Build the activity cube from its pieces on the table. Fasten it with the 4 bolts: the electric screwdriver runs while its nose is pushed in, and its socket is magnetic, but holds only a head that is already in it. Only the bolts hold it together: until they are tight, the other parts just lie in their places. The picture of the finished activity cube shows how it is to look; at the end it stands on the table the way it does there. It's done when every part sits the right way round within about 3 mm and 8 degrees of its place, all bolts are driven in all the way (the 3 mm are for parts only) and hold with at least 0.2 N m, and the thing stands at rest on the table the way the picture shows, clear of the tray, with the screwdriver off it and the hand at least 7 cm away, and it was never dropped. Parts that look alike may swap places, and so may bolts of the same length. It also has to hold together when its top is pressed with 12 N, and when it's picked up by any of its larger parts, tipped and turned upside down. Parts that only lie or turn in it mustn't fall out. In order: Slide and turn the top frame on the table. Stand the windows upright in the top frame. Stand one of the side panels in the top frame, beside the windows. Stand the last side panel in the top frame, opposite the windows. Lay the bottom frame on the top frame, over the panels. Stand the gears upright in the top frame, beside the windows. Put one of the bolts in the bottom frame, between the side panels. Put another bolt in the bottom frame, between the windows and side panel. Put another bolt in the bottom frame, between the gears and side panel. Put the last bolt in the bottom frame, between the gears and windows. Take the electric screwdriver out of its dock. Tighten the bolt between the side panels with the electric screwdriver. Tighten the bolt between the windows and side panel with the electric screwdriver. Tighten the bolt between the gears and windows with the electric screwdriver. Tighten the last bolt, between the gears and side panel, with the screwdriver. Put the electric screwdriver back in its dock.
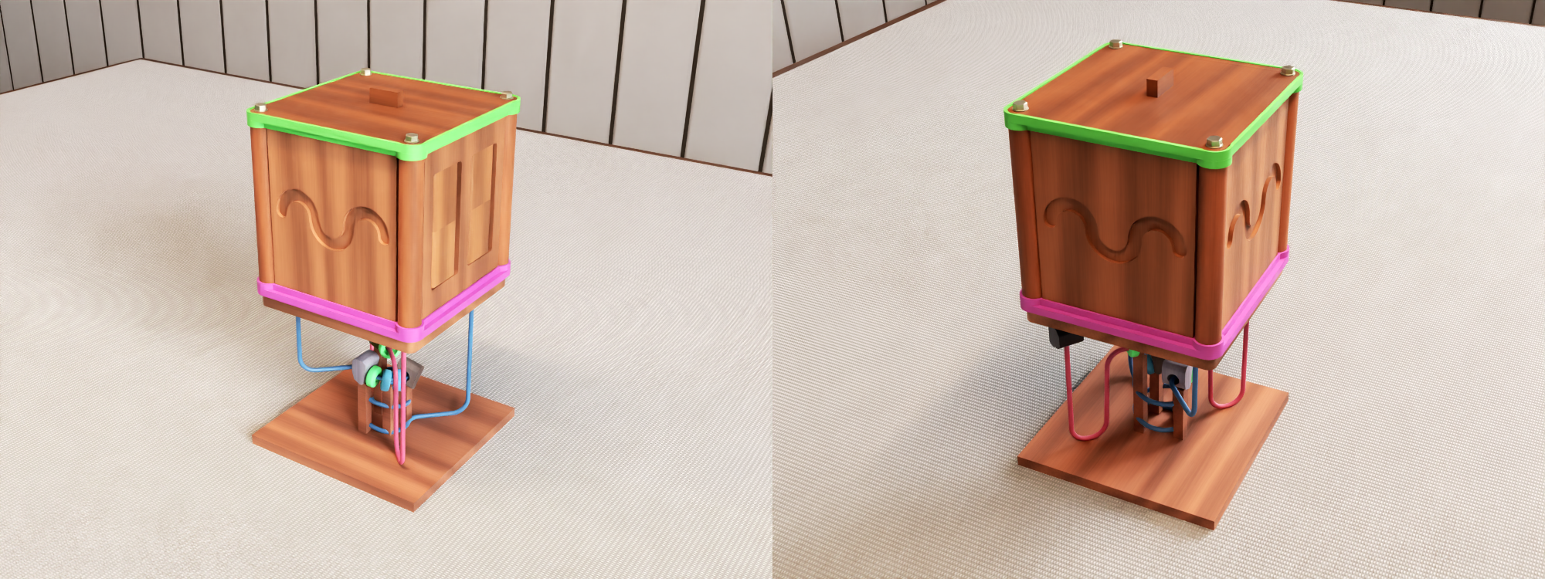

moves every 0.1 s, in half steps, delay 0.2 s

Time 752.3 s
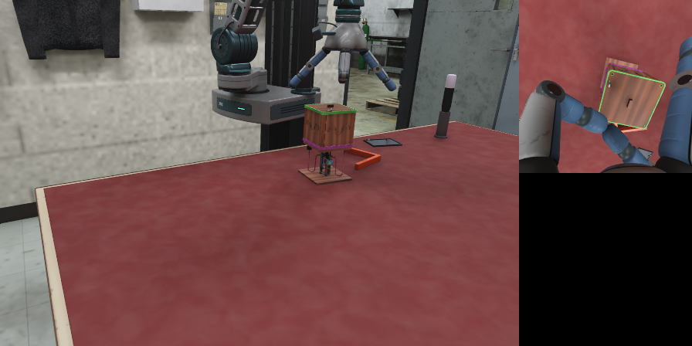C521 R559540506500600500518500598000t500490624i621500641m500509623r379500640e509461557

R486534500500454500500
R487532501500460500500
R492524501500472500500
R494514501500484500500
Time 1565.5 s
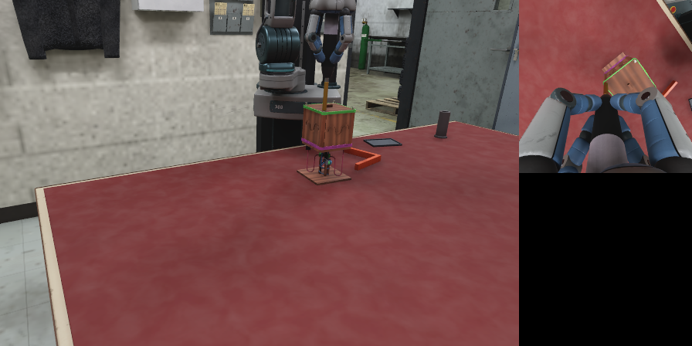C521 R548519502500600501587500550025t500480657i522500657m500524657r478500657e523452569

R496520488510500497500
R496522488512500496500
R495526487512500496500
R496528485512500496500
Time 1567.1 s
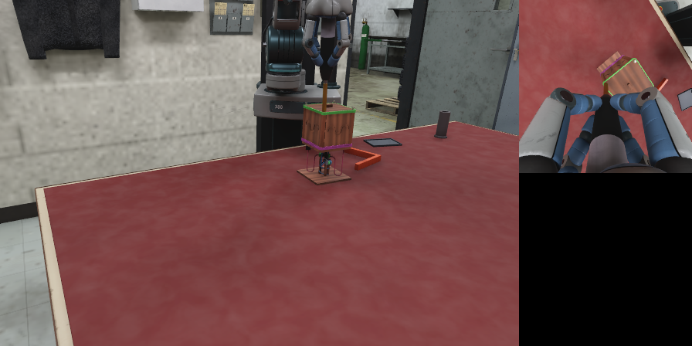C521 R546521498505599511586490549025t500480656i522500657m500524657r478500656e527454557

hold
R503516500
hold
hold
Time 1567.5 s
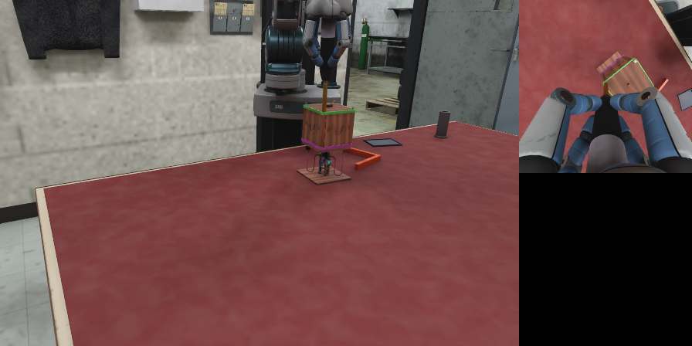C521 R546521498505599511586490549025t500480656i522500657m500524657r478500656e527454557

hold
hold
hold
hold
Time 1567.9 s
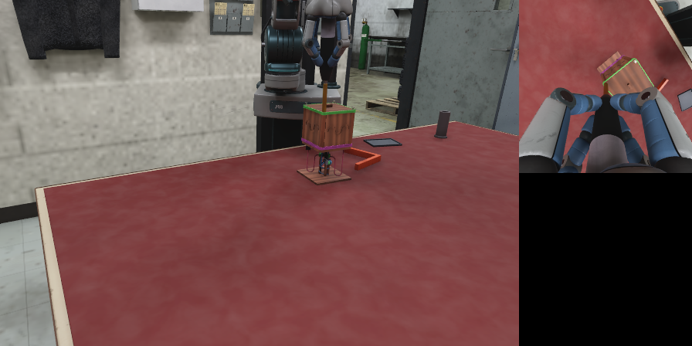C521 R546521498505599511586490550025t500480656i522500657m500524657r478500656e526454557

hold
hold
hold
R502514497
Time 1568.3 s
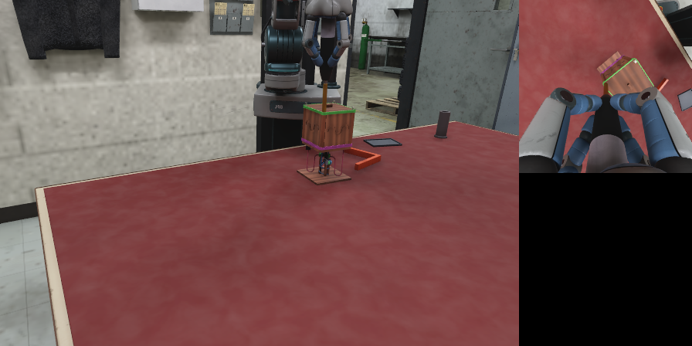C521 R546521498505599511586490549025t500480656i522500657m500524657r478500656e526454557

R502508497
R503500495
R503494495
R502490497
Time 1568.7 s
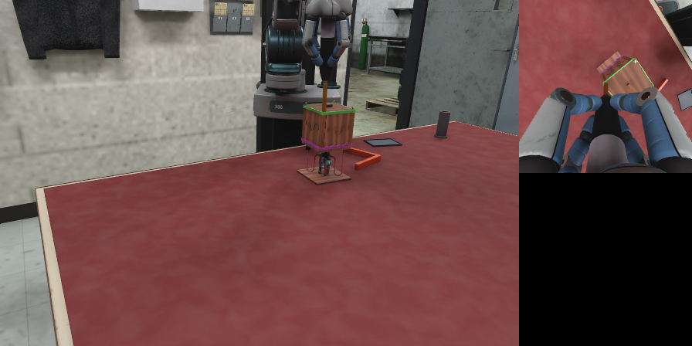C521 R546521498505599512586490549025t500480656i522500657m500524657r478500656e527454557

R501492498
hold
hold
hold
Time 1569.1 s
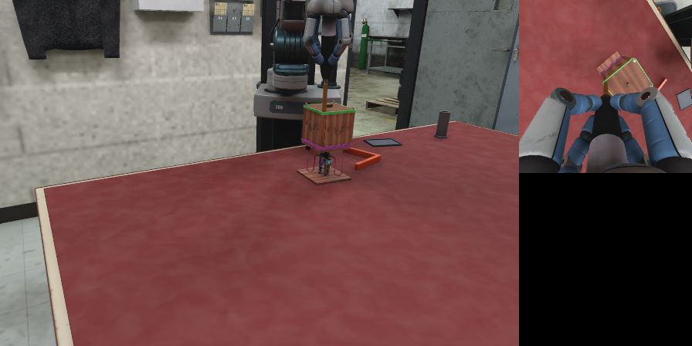C521 R547520498504599512586490549025t500480656i522500657m500524657r478500656e531454555

hold
hold
hold
hold
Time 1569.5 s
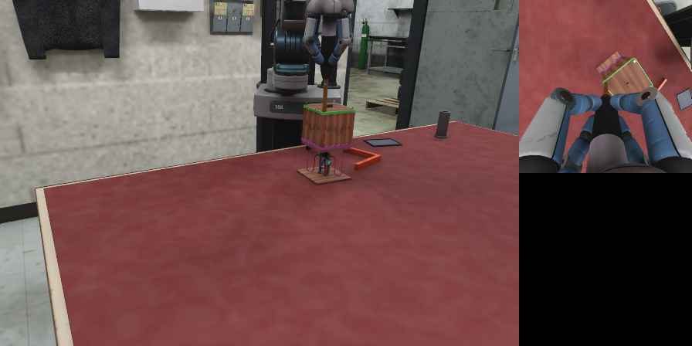C521 R547520498504599512586490549025t500480656i522500657m500524657r478500656e531454555

hold
hold
hold
hold
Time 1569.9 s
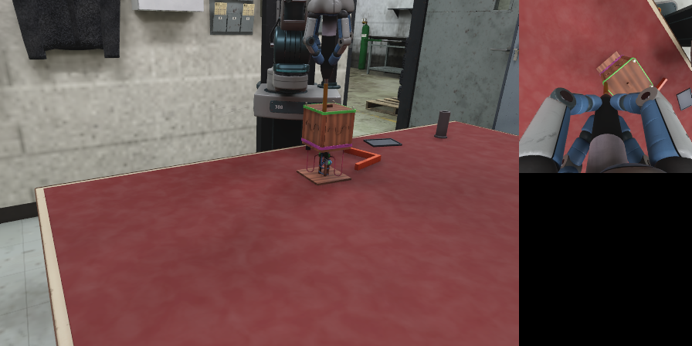C521 R547520498504599512586490549025t500480656i522500657m500524657r478500657e531454555

hold
hold
hold
hold
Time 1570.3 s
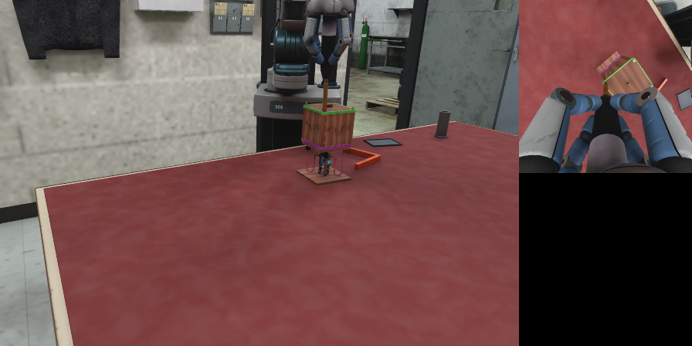C521 R547519498504599512586490549025t500480656i522500657m500524657r478500657e531454555

hold
hold
hold
hold
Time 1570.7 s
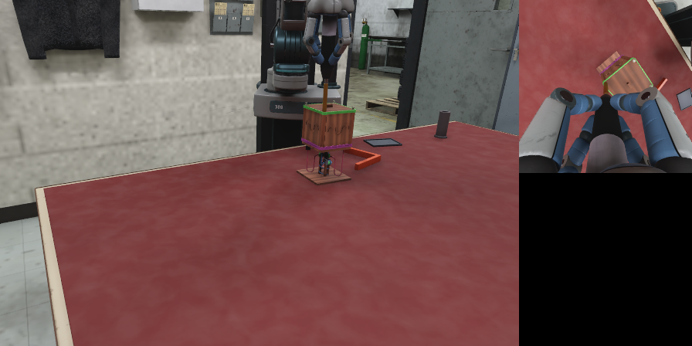C521 R547519498504599512586490549025t500480656i522500657m500524657r478500657e531454555

hold
hold
hold
hold
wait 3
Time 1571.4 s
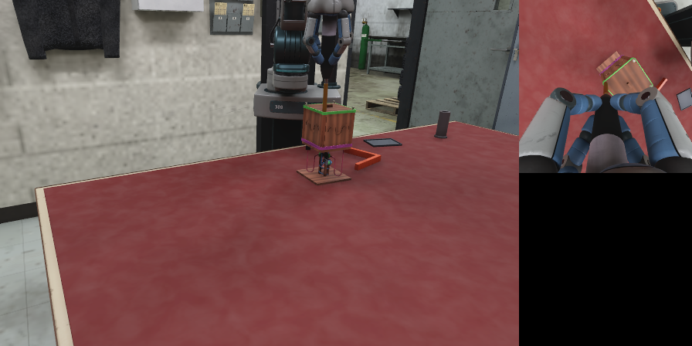C521 R547519498504599512586490549025t500480656i522500657m500524657r478500657e531454555

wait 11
R496500502500500497500
R492500504499500494500
R491500506497502493500
R490500508496502492500
R488500506496500492500
R487500508497500490500
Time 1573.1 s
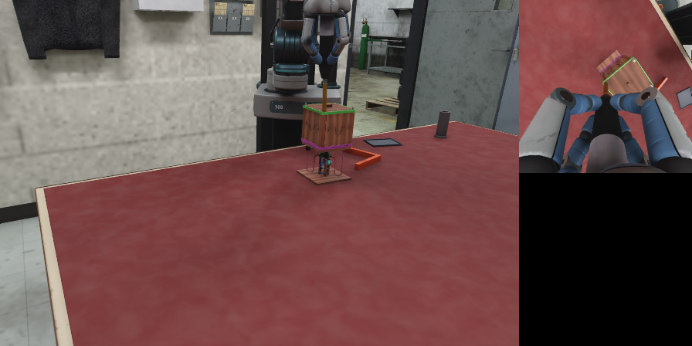C521 R546520498507599511586488549025t500480656i522500657m500524657r478500657e530454556

R487502508495500489500
R481502509493500485500
R475504514492502480500
R470506515492502477500
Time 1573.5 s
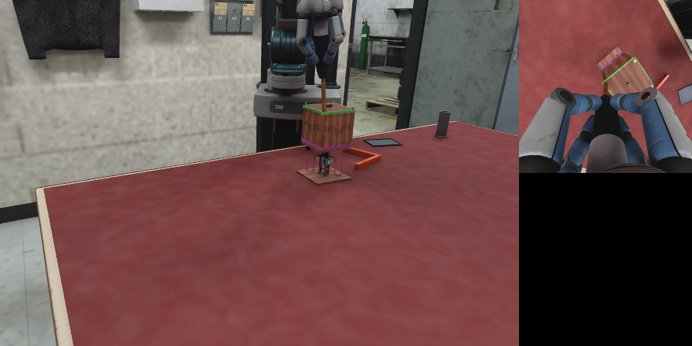C521 R543520499514599507586484549025t500480656i522500657m500524657r478500657e527453560

R468508517490502476500
R468508517490502476500
R470508515492500477500
R475506512492500480500
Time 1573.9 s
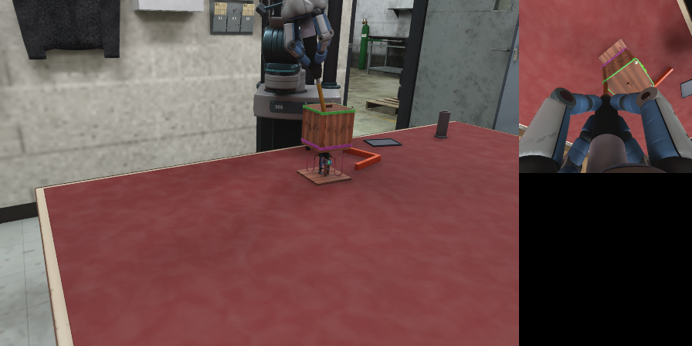C521 R538521502529596499583475550025t500480656i522500657m500524657r478500657e522452567

R485498507495500487500
R494492505499500494500
R499492502
R500494500
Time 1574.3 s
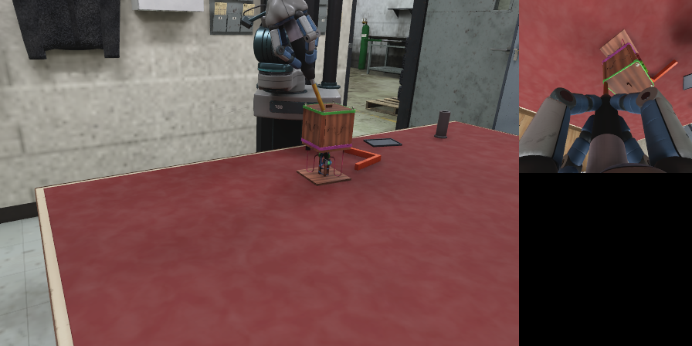C521 R533522504542590493579467551025t500480656i522500657m500524657r478500657e517452570

hold
hold
hold
hold
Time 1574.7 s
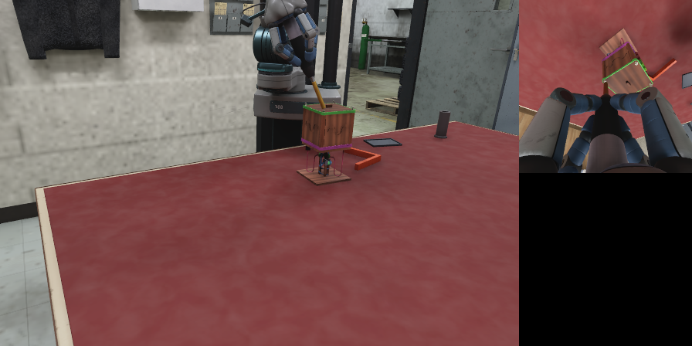C521 R533521504543590493579467551025t500480656i522500657m500524657r478500657e516452569

hold
hold
hold
hold
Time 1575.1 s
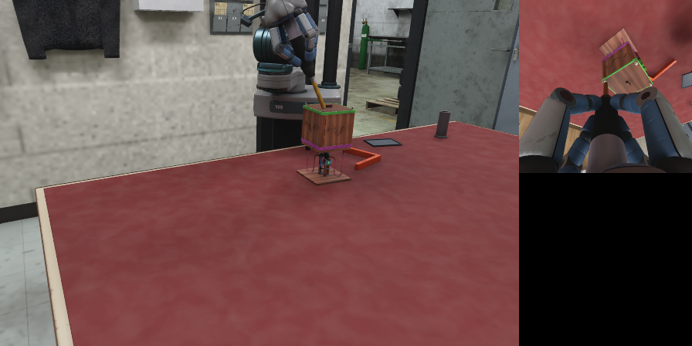C521 R533521504543590493579466551025t500480656i522500657m500524657r478500657e516452569

hold
hold
hold
hold
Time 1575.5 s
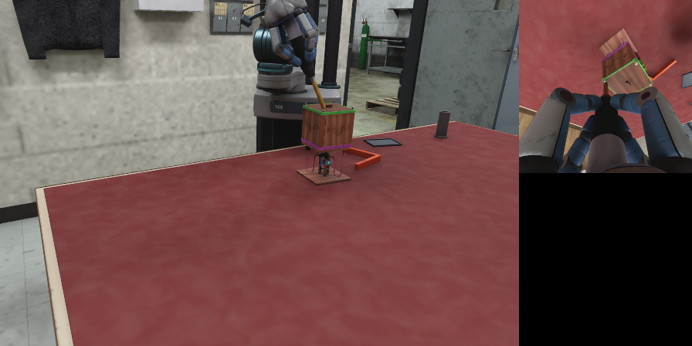C521 R533521504543590493579466551025t500480656i522500657m500524657r478500657e516452569

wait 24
R500496500
R502492501
R509490501500500503500
R524488504501502508500
R543486506502502514500
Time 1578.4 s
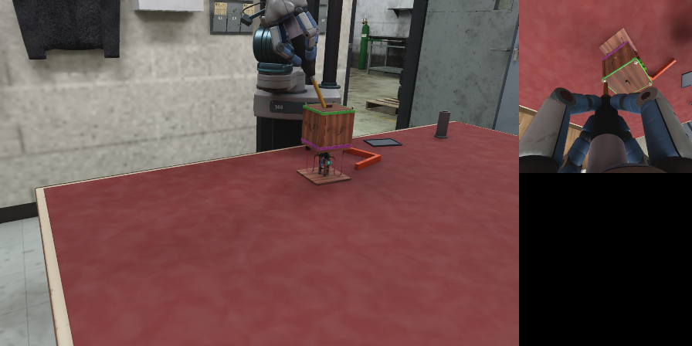C521 R533520504543590493579466551025t500480656i522500657m500524657r478500657e516452569

R562488509503502520500
R571490511506502523500
R577490513504502525500
R578490511504502525500
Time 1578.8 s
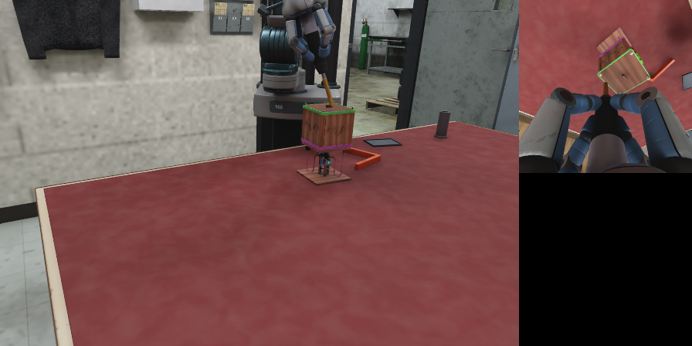C521 R543518506532595495583475549025t500480656i522500657m500524657r478500657e523451572

R577490513504502525500
R575492511503504524500
R571492511503504524500
R562492509502502521500
